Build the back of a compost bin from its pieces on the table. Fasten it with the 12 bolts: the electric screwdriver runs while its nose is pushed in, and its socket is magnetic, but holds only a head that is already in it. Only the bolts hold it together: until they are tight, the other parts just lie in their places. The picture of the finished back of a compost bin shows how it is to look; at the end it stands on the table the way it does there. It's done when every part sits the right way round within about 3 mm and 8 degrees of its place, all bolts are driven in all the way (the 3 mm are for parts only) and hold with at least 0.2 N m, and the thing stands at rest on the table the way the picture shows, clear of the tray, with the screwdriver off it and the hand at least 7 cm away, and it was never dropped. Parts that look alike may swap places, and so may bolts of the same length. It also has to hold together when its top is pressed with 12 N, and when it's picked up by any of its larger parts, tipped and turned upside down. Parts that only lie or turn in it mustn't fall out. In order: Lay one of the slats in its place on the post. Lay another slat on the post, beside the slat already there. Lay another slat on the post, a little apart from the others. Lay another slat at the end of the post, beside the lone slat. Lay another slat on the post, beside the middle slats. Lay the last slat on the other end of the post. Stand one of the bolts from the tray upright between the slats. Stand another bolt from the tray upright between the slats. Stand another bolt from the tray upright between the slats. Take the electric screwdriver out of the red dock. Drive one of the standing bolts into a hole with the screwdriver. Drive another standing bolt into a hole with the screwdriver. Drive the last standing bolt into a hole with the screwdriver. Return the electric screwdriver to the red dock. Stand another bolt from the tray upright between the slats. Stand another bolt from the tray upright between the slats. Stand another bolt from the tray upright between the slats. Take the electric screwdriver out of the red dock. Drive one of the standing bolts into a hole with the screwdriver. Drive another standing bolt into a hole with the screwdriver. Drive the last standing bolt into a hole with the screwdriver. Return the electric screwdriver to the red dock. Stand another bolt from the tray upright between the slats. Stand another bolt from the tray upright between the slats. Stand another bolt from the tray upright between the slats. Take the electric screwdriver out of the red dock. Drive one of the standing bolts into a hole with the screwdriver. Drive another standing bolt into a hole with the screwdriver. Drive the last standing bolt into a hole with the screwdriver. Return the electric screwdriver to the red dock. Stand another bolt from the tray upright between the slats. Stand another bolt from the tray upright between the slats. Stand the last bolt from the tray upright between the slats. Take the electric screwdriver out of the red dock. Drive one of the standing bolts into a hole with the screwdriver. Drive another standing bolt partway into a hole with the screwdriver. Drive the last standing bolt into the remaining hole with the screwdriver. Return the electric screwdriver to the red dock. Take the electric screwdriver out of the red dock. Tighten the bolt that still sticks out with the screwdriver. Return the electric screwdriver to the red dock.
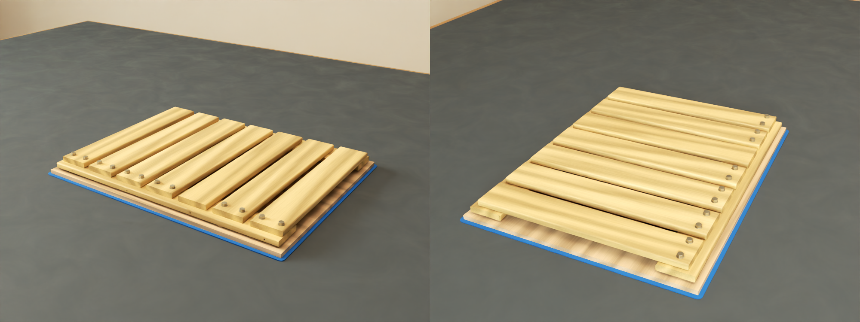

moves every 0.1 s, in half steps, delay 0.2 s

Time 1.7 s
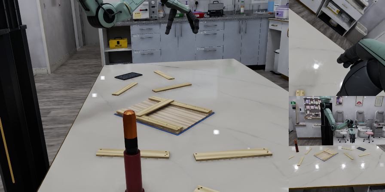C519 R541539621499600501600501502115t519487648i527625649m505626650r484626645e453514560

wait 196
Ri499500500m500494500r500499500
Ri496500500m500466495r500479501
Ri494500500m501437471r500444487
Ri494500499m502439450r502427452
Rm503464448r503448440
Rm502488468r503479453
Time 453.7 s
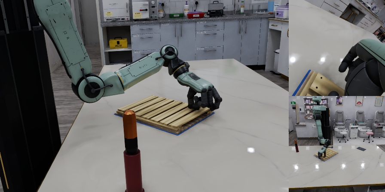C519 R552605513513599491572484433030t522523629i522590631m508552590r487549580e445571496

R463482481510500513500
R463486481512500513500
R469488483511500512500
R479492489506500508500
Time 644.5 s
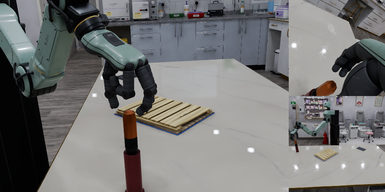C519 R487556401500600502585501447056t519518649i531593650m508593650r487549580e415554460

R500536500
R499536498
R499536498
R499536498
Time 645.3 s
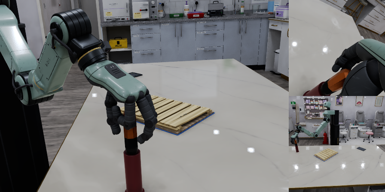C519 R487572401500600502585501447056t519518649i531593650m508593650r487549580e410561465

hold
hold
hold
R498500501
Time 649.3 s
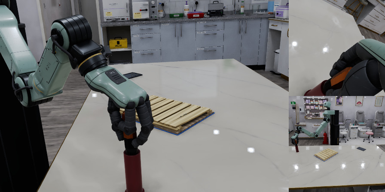C519 R487573401500600502585501447025t520534649i531577650m508578650r487549580e410562465

Rt502527491i498487496m499485495r500500496
Rt504540483i497481492m499479491
Rt504540483i497480492r500500496
Rm499480491r500500497
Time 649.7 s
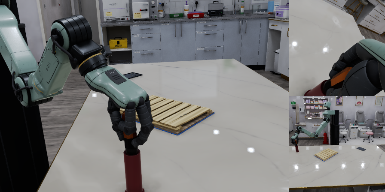C519 R487573401500600502585501447021t520536648i531575650m508577650r487549578e410562465

Rr500500497
Rr500500497
Rr500501497
Rr500501497
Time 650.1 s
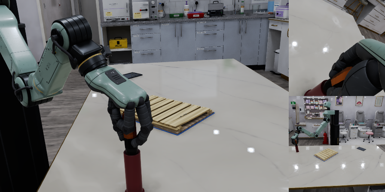C519 R487573401500600502585501447020t520537648i531574650m508577650r487549573e410562465

Rr500501497
Rr500501497
hold
Rr499501498
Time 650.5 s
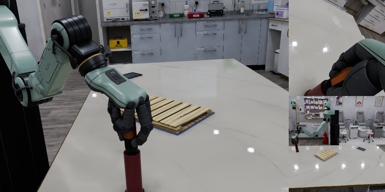C519 R487573401500600502585501447019t520537648i531574650m508577650r487550570e410562465

Rr499501499
hold
hold
Rt505538484
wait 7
Ri496480492
R500492500t504538484
R500474500
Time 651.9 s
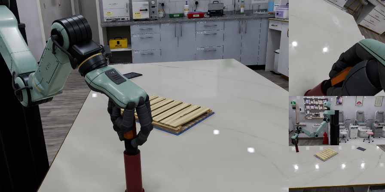C519 R487573401500600502585501447020t520537648i531574650m508577650r486551567e410562465

R500454500
R500438500
R501434502
R500432500
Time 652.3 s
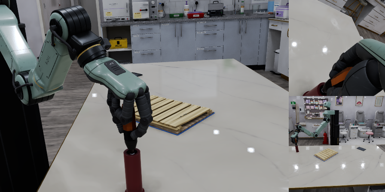C519 R487565401500600502585501447020t520537648i531574650m507577650r486551567e412558463

R500434500
R500432500
R500434500
R500442500
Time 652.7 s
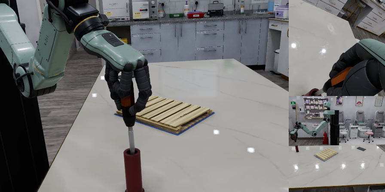C519 R487550401500600502585501447020t520537648i531574650m507577650r486551567e416551458

R503454508m500479491
R509470526500494500500
R518486547498488501500
R528502569498484501500
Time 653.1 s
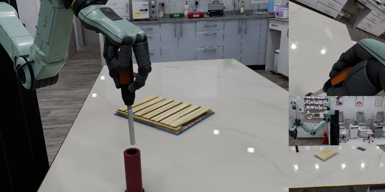C519 R488540403500600502586501449020t520537648i531574650m509577650r486551567e419545457

R534512585500482500500
R536516591502480499500
R536518591501478502500
R535518589501478502500
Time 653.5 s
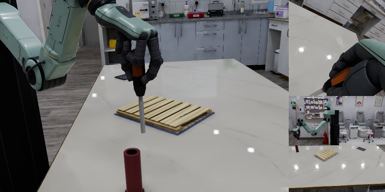C519 R495543421500600501592501461020t520537648i531574650m509577650r486551567e423550464

R535518589502478499500
R538518589502478499500
R539518588500480500500
R539516591500480500500
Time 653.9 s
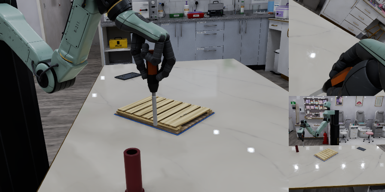C519 R503547441499600501597501477020t520537648i531574650m509577650r486551567e427554474

R537516592502478499500
R538516589502478499500
R538516587502480499500t505537484m498479490
R539518588500480500500
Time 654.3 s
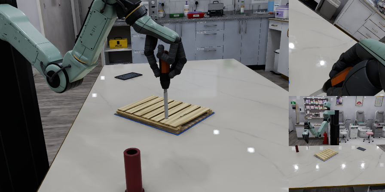C519 R512551461499600501600501493020t520537648i531574650m509577650r486551567e430557484

R538518589500478500500
R536518591502478499500
R535520589502480499500
R537522588502480499500
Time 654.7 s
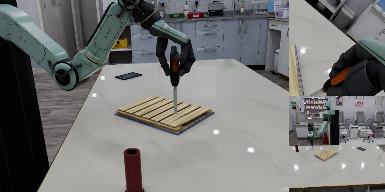C519 R521556481499600501600501510020t520537648i531574650m509577650r486551567e434558493

R536524583502480499500
R527522572502482499500
R519520551500488497500
R508520524499494498500
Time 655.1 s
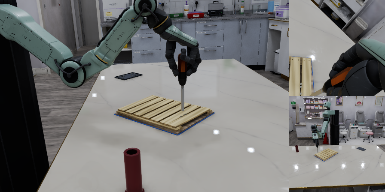C519 R528561499499600501597501525020t520537648i531574650m509577650r486551567e436558502

R502518506
R500508500502500499500
hold
hold
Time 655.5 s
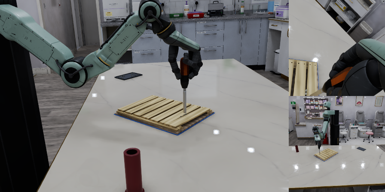C519 R530565502499600501596501527020t520537648i531574650m509577650r486551567e435559504

hold
hold
hold
hold
hold
hold
Rm498479490
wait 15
Rm498478490
hold
R499504498
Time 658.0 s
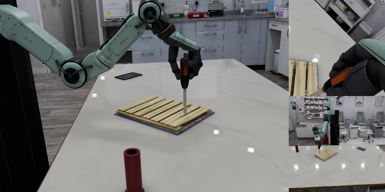C519 R530565502499600501596500527020t520537648i531574650m509577650r486551567e435559503

R500512497m498479490
R500512497
R499508498
R499506498
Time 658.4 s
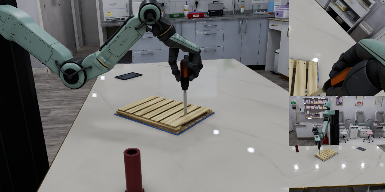C519 R530568502499600501596500527019t521537648i531574650m508576650r486551567e435560503

R500504500
Rt504537485
hold
R498498501
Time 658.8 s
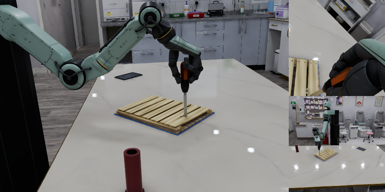C519 R530569502499600501596500527019t521537648i531574650m508576650r486551567e434561503

Rt503537484
hold
R500498500
hold
hold
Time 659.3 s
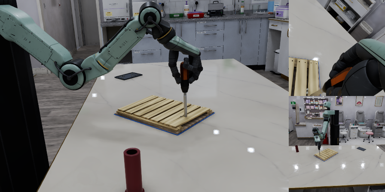C519 R530569502499600501596500527019t521537648i531574650m508576649r486551567e434561504

hold
hold
Rt502537485
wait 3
Ri497481493
R500500500
